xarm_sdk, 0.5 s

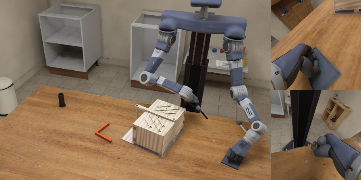R 209 -8 91, -21 -21 -96, -79 62 4, 0, tips 35 64 103, 20 39 67, 6 37 67, -9 33 63, -22 31 60. L 541 298 8, -5 -19 -98, -83 55 -6, 3, tips 17 -34 106, 19 -60 107, 7 -44 74, -10 -40 66, -21 -39 60. Base. Camera 1864 79 1230, -81 -23 -53, -28 96 2
right.set_servo_cartesian([209.2, -8.1, 91.5, 177.7, -16.8, -127.4])
right.set_gripper_position(0)
right.move_thumb(34.9, 64.2, 102.5)
right.move_index(20.2, 38.7, 66.5)
right.move_middle(5.6, 37.4, 66.8)
right.move_ring(-9.3, 33.3, 62.5)
right.move_little(-22.0, 31.4, 60.2)
left.set_servo_cartesian([541.1, 298.3, 7.9, -176.3, -10.8, -124.2])
left.set_gripper_position(24)
left.move_thumb(17.5, -34.2, 105.9)
left.move_index(18.6, -60.3, 107.4)
left.move_middle(6.5, -43.5, 73.9)
left.move_ring(-9.6, -39.9, 65.9)
left.move_little(-21.2, -38.6, 59.5)
base.move(0.0, 0.0, 0.0)

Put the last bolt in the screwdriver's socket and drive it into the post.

right.set_servo_cartesian([209.3, -8.0, 92.3, 177.7, -16.4, -127.4])
right.move_thumb(34.1, 64.4, 102.2)
right.move_index(21.1, 44.8, 58.7)
right.move_middle(5.1, 44.3, 59.5)
right.move_ring(-10.4, 43.3, 53.5)
right.move_little(-22.8, 41.4, 47.2)
left.set_servo_cartesian([541.7, 297.8, -3.3, -176.4, -10.7, -124.3])
left.set_gripper_position(32)
left.move_thumb(17.7, -32.9, 105.9)
left.move_index(18.4, -60.8, 107.6)
left.move_middle(6.5, -43.6, 74.1)
left.move_ring(-9.7, -40.0, 66.1)
left.move_little(-21.1, -38.7, 59.7)
